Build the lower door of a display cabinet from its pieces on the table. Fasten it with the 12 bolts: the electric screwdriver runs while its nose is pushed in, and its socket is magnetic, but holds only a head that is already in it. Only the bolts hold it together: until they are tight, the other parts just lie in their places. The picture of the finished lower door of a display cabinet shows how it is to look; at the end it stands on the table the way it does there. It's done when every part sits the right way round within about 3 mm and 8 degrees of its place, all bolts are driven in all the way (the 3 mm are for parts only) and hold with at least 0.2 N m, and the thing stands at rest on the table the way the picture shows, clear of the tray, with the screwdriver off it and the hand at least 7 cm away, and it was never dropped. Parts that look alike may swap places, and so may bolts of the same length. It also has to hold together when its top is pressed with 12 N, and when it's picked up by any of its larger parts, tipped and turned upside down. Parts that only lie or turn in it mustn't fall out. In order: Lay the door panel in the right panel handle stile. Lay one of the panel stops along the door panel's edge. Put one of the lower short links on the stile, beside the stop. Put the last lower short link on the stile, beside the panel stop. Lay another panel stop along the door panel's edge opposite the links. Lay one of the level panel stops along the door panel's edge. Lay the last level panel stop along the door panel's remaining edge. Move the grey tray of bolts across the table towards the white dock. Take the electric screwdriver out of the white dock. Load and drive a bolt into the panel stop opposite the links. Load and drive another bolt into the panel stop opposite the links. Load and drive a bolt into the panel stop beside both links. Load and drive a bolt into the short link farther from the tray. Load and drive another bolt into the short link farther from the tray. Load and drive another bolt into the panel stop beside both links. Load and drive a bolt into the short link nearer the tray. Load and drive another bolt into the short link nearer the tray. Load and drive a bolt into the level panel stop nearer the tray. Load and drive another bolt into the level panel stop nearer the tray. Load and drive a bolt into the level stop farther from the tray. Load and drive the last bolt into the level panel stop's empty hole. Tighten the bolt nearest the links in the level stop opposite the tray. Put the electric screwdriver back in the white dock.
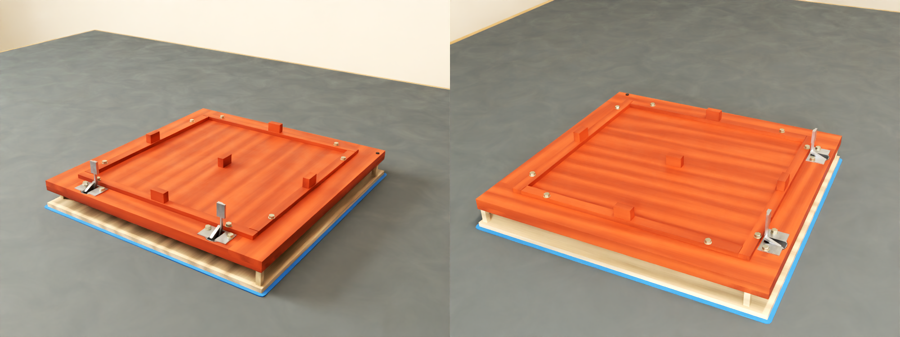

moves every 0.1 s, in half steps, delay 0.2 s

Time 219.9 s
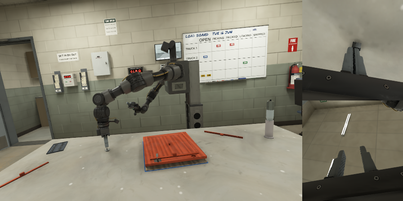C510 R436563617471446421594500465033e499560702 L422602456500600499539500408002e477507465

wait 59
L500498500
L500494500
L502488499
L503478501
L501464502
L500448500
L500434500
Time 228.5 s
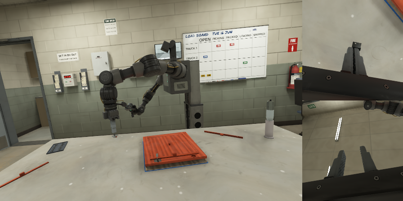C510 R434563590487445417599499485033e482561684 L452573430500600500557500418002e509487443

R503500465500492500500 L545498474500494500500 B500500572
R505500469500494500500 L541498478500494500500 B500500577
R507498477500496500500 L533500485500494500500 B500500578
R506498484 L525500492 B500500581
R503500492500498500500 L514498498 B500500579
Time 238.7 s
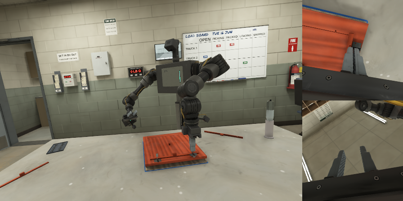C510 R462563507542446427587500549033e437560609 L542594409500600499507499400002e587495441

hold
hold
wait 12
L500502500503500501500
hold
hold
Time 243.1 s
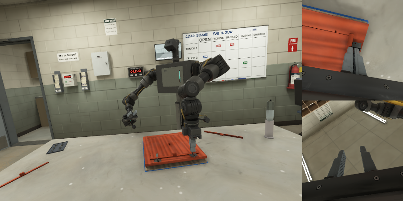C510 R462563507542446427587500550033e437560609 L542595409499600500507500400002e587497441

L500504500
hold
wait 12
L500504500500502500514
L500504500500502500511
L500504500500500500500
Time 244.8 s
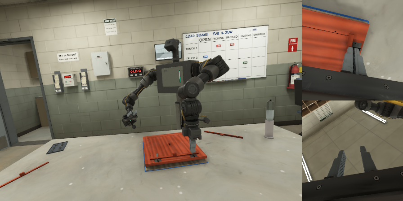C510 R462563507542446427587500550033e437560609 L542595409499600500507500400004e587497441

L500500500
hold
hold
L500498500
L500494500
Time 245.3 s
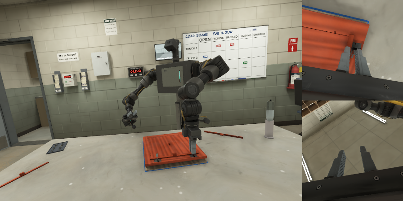C510 R462563507542446427587500550033e437560609 L542596409499600500507500400013e587497441

L500484500
L500472500
L500462500
L500456500
L500460500
L500470500
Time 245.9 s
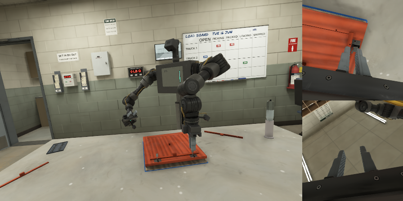C510 R462563507542446427587500550033e437560609 L542590409499600500507500400013e588493441

L501482502
hold
hold
hold
hold
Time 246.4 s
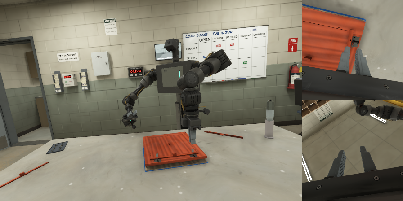C510 R462563507542446427587500550033e437560609 L542584409499600500507500400013e589490441

L500500500
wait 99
L506500499500504500500
L517500499500508500500
L538500495500516500500
L559498494500526500500
L580498491500536500500
L595498490500544500500e587496496
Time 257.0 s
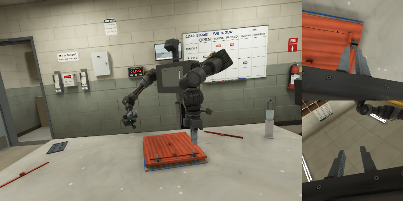C510 R462563507541446427587500550033e437560609 L546584408500600500501500400013e593489440

Re500500500 L606500490500548500500
L612498489500552500504e599500504
L611494487500552500500
L613500491500550500500
L610498490500552500497e590508517
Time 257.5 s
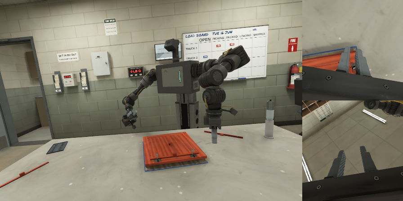C510 R462563507542446427587500550033e437560609 L574584406499600500458500409016e620488441

L610500490500552500500
L610500490500552500500
L608500491500552500500
L608500491499552498500e567512526
L607500492499550498500
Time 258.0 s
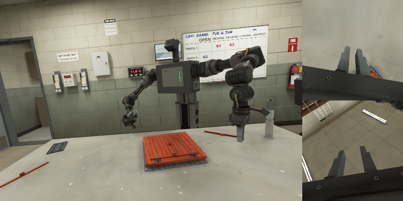C510 R462563507542446427587500550033e437560609 L602584403499600500422499438014e641489446

L609502492499552498500
L611502492500552500504
L612502489500552500500
L609502486500552500500
L608502484499552498500e525516515
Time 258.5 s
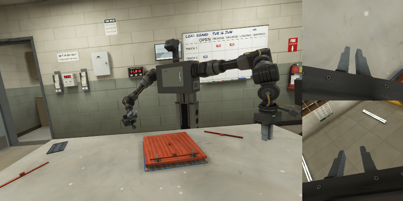C510 R462563507542446427587500550033e437560609 L631584401499600500402499479018e655492453

Re502498499 L608500484499552498500
L613498486499552498500e509514505
L613496486499554498503
L607506492500548500500
L592508488500544500500e463528478
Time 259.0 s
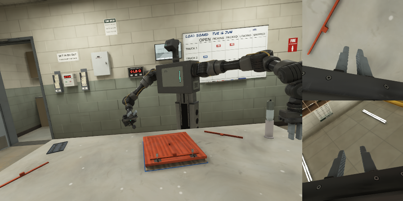C510 R462562507542446427587500549033e437560609 L656584397499600500402499521018e659494455

L570512489499534498495
L552516493499526498500
L534514497499516498500
L517514499
L504510500500502500500
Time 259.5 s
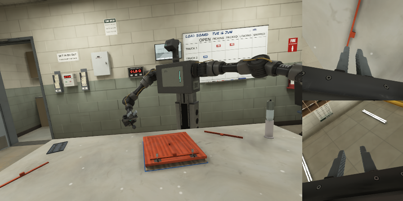C510 R462563507542446427587500549033e437560609 L678586395500600500415499553016e651501451

L500504500
hold
hold
hold
hold
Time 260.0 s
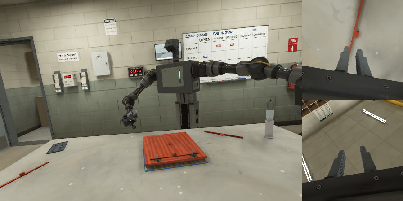C510 R462563507542446427587500550033e437560609 L680588395500600500417500556016e650504450

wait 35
L501502502
L502508504e504506503
L504518509e510510506
L505530515e517512512
L509538518
L511542519
L513544518
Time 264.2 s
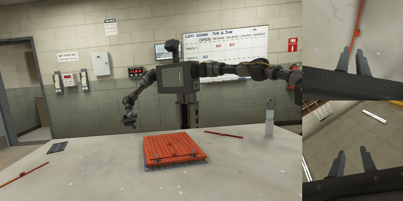C510 R462563507542446427587500550033e437560609 L681593397500600501417500556016e653506452

L509542514
L507536510
L505532506
L504526503
L501520502
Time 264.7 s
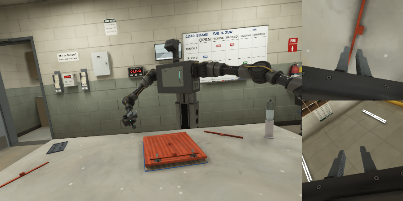C510 R462563507542446427587500550033e437560609 L683604401500600501417500556016e656511454

L500514500
L499508498
hold
hold
hold
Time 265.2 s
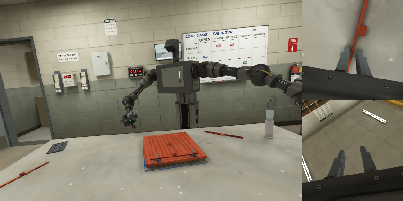C510 R462563507542446427587500550033e437560609 L684608401500600501417500556016e655513454

L501500502498500501484
hold
hold
hold
hold
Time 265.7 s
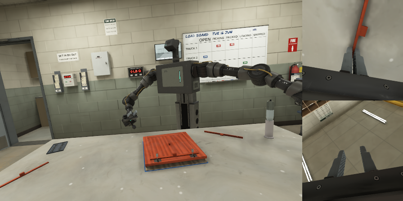C510 R462563507542446427587500550033e437560609 L684608401500600500417500556004e656513455

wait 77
R500500500502500499500 L500498500
R500502500510496498500 L500496500
R499502498520494495500 L500490500
R499504498531490492500 L501480502
R501508497545486488500 L501468502
R501510497559484485500 L501458502
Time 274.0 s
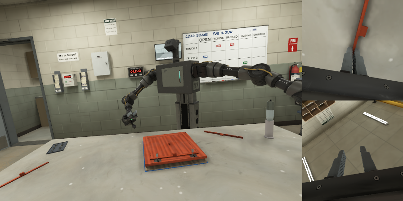C510 R463563506542452423585493552033e432555612 L684607401500600500417500556004e656511455

R501512497569486483500 L498454501
R500516500575490480500 L500456500
R500516500576494479500 L499462498
R500514500577498477500e465408510 L500472500
R499514503577504477500 L500482500
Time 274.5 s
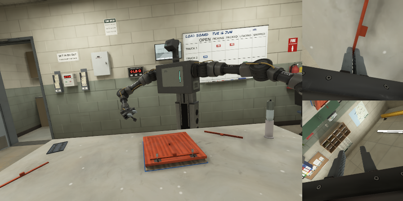C510 R463566506547487413576456547033e422538619 L684597401500600499417500556004e659506456

R499512503576510479500
R498514505576516482500
R497512504574522483500
R496514506572526484500e489424443
R497512508573530485500
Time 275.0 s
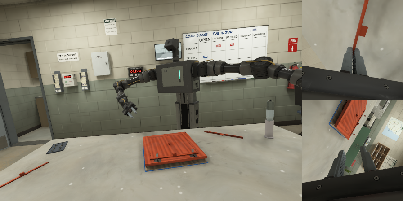C510 R462570506543541420563423494033e414514616 L684593401500600500417500556004e659503456

R495510509572536488500
R495510509570542493500
R495510509567544497500
R495508509564548500500
R494506512562550504500
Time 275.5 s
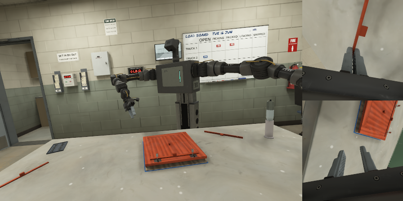C510 R461573509528580446543440433033e415496596 L684593401500600500417500556004e659503456

R494504512559552507500e553440384
R496504511554550512500
R500504509545544512500
R502502508536536510500
R501502506524524509500
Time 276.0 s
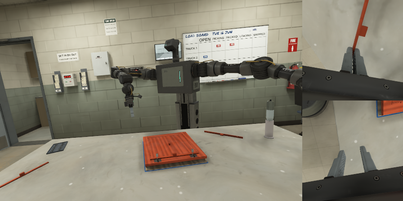C510 R459574511506599485506485401033e428483569 L684593401500600500417500556004e659503456

R500502504516514506500
hold
hold
R500500500500500500500
hold
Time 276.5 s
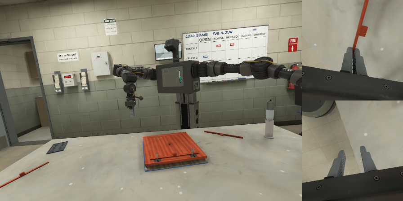C510 R459574512500600500490500400033e433482562 L684593401500600500417500556004e659504456

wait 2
R502500499 L503500501 B500500503
R506500493 L512498507500498500500 B500500511
R514500482500496500500 L533500522500494500500 B500500524
R526498470500492500500 L557500537500490500500 B500500537
R536498463500490500500 L569502547500490500500 B500500548
R537498462500488500500 L568502550500490500500 B500500557
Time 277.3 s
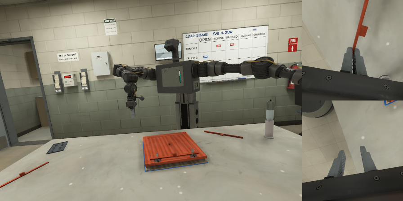C510 R464574505500600500497500400033e438482550 L697593410500600500413500549004e671503465

R534500469500490500500 L560500551500490500500 B500500565
R529500473498490501500 L548498550500490500500 B500500571
R526500481498492501500 L535498541 B500500575
R521498488 L524498533500496500500 B500500577
R513498494500498500500 L513500523500496500500 B500500576
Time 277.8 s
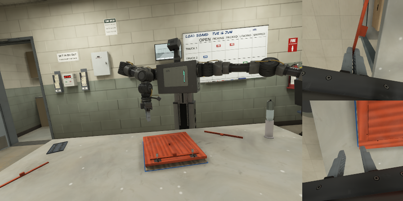C510 R497574476500600500529500404033e461482514 L748593460500600500402500519004e705503503

L505498511 B500500575
R496500502 L497498499 B500500571
R489500505500502500500 L492498484500502500500 B500500564
R478500506500504500500 L486498467500504500500 B500500556
R468500506500506500500 L480498449500508500500 B500500545
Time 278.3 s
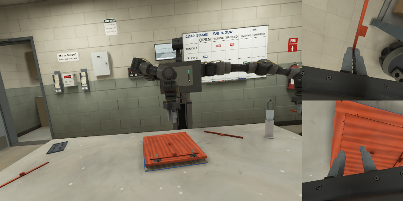C510 R533574461499600500556500417033e487482488 L778593518500600500401500490004e723503544

R460500508499508498500e461492507 L477498438501510497500 B500500533
R451500510499510498500 L476498425499510498500 B500500522
R448500511500512500500 L475498419500510500500
R450502511500510500500 L474498422500510500500
R460502508500508500500 L477498433502510499500
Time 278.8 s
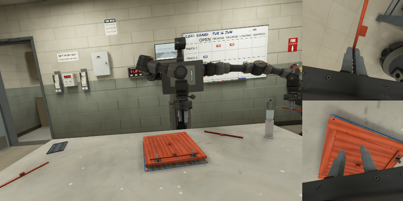C510 R542574459500600499561500421033e489481480 L782593531500600499401500484004e726503552

R472500507500506500500 L487498458
R487498506 L495500480
R496498502 L499502494498500501500
L499500498
hold
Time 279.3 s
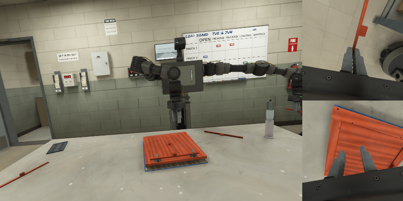C510 R534574460500600499556500417033e482481482 L778593519500600500401500489004e724504544

hold
hold
hold
hold
hold
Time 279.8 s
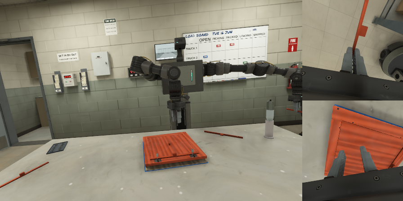C510 R534574460499600499556500417033e482481482 L778593518500600500401500489004e724504545

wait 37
L488498499499500503500
L477498498
L455498499497498508500
L435496498495498513500
L416494496494498516500
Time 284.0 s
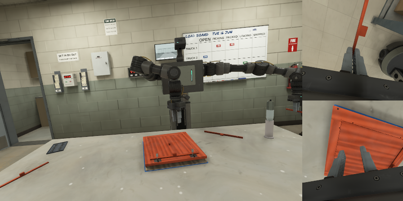C510 R534574460499600499556500417033e482481482 L776593518499600499401499489004e725503547

L401492492493498519500
L392492491494496520500
L389494491493496523500
L387496490493498523500
L386498488493498523500
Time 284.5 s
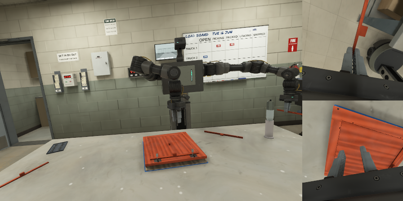C510 R534574460499600499556500417033e482481482 L754592516486599494402486487004e728499564

L383496491493496523500
L381492492494496525500e499506536
L385492490494498525500
L387494490493498523500
L387494491495498522500
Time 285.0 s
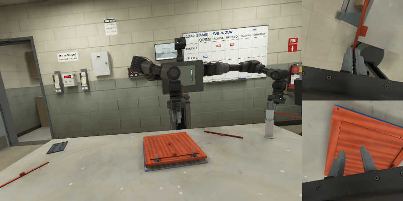C510 R534574460499600499556500417033e482482482 L725591514468594488407466486004e728499575

L388492493495496522500
L387492491493496523500e499510512
L387492491494498525500
L387490490494498525500
L386492492495498522500
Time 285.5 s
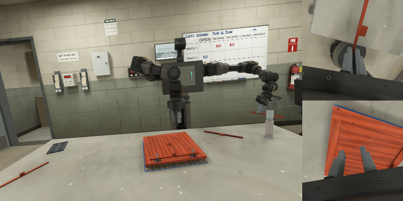C510 R534574460499600499556500417033e482481482 L693589511450584482416447486004e728501579

L386490488493496523500
L389492486494496525500
L392490483494498525500
L395488479495498527500
L394488473493498528500
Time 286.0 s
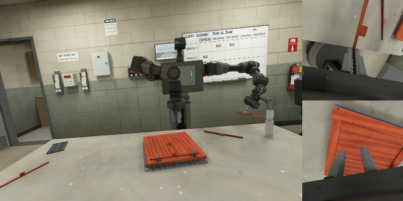C510 R534574460499600499556500417033e482482482 L667587508436573477428432487004e728501575

R500500500 L392488469493498528500
R508498503500502500500 L391488470494498529500
R518494505 L392488469494496529500e483534417
R534488506500504500500e532478498 L393488466494496529500
R548482508500508500500e547468497 L391486465494498529500
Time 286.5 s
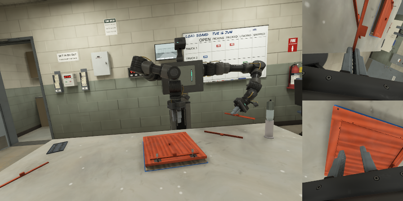C510 R534574460499600499556500417033e483481482 L640583501421555473446417490004e726503556

R567474510500510500500 L395488466494498529500
R581470512500512500503 L398490467494498529500
R589468515500514500500 L394490464494498529500
R593468518500516500500e580482502 L395486461493498528500
R593468518502514499500e587466510 L398488462495498527500
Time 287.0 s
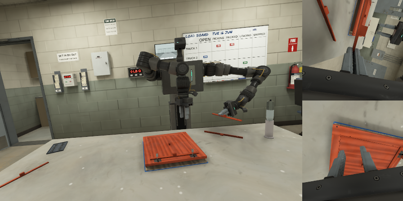C510 R549569463499600499550500413033e495476481 L612580492410531469469405494004e718516534

R593468518502514499496 L402490467495498527500
R588472518500514500500 L412492473496500524500
R578482516500512500500 L425494478497500521500
R562494510499508498506e559498512 L446494484496498515500
R547508506499506498514 L464496490498498510500
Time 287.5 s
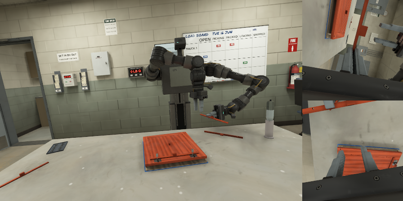C510 R574560468499600500537500407032e521471484 L586576482406506468494400499004e700536516

R530520503499504498500 L483498497
R514526502500504500500
R504522500500502500492
R500516500
hold
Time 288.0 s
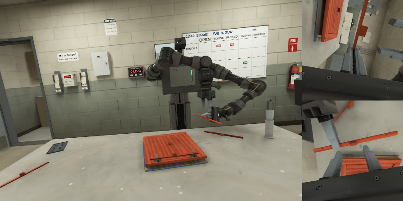C510 R584564469499600500532500405046e528474485 L579576480406500467500400500004e696540515

hold
R500500500
hold
hold
hold
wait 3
